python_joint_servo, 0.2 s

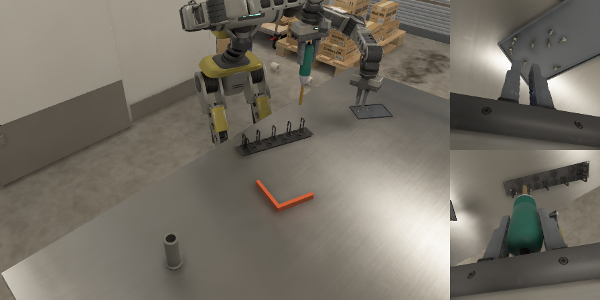R joints 111 4 -88 57 -74 104 56, 499 0 1091, 0 1 -100, 1 -100 -1, 36. L joints 43 62 -48 99 -110 92 149, 428 356 807, 1 0 -100, 86 50 0, 13. Torso joints 360. Base. Camera 1400 -678 1590, -72 32 -62, 40 92 0
right.servo_j([1.944, 0.064, -1.530, 1.002, -1.286, 1.814, 0.972])
right.gripper.move(0.036)
left.servo_j([0.758, 1.083, -0.836, 1.725, -1.920, 1.605, 2.599])
left.gripper.move(0.013)
torso.move(0.360)
base.move(0.000, 0.000, 0.000)

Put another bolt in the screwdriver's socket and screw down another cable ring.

right.servo_j([1.946, 0.064, -1.529, 1.001, -1.285, 1.816, 0.972])
right.gripper.move(0.026)
left.servo_j([0.737, 1.078, -0.843, 1.715, -1.934, 1.579, 2.603])
left.gripper.move(0.020)
